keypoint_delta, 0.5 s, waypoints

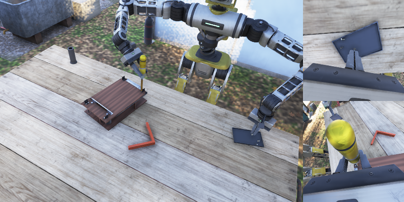R -5 712 938, 60 63 -49, -62 0 -78, 33. L 571 877 703, 0 100 0, -71 0 70, 2. Base. Camera 921, 4 70 71, 100 -6 0

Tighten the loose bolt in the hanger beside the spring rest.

R500507499494500494506501509 L500500500503500497497500503 B500500500
